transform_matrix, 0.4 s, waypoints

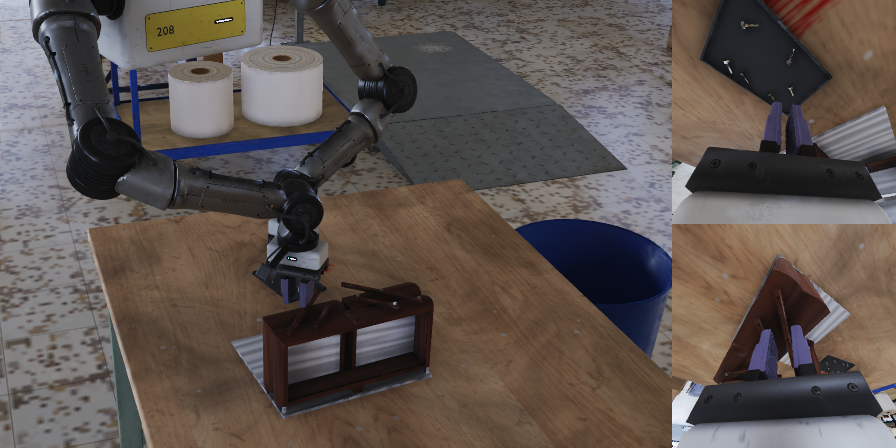R 483 -35 217, 1 0 -100, -81 -58 0, 20. L 175 161 71, -1 0 -100, 86 51 -1, 10. Base. Camera 1778 -906 1174, -71 52 -46, 58 81 2
right matrix: 0.583 -0.812 0.005 0.483 -0.812 -0.583 0.001 -0.035 0.002 -0.005 -1.000 0.217; gripper: 0.020
left matrix: -0.507 0.862 -0.007 0.175 0.862 0.507 0.001 0.161 0.005 -0.005 -1.000 0.071; gripper: 0.010
base: 0.000 0.000 0.000

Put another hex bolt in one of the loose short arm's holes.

right matrix: 0.584 -0.812 0.004 0.483 -0.812 -0.584 0.001 -0.035 0.002 -0.004 -1.000 0.217
left matrix: -0.853 0.522 0.026 0.200 0.522 0.853 -0.012 0.159 -0.029 0.003 -1.000 0.045
